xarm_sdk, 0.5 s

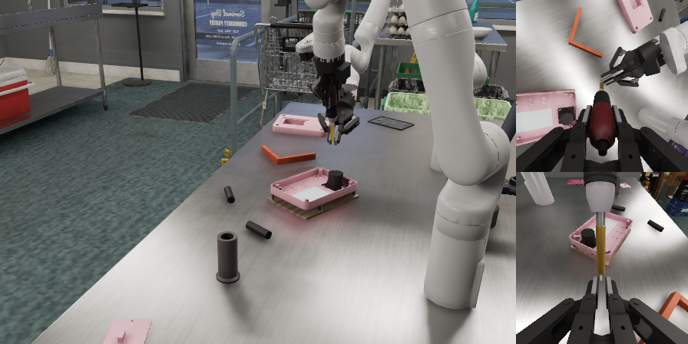R 386 -206 104, 0 81 -58, 100 0 0, 10. L 384 -100 249, 0 -46 -89, -50 -77 40, 29. Camera 152 1186 579, 29 -87 -39, -95 -32 0
right.set_servo_cartesian([386.3, -205.6, 103.5, 179.7, -54.4, 90.2])
right.set_gripper_position(100)
left.set_servo_cartesian([383.7, -100.4, 249.2, 155.8, -13.5, -27.2])
left.set_gripper_position(290)

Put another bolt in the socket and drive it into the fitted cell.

right.set_servo_cartesian([386.7, -242.1, 129.8, 179.7, -54.4, 90.1])
left.set_servo_cartesian([349.9, -65.4, 260.4, 167.3, -7.6, -29.5])
left.set_gripper_position(0)
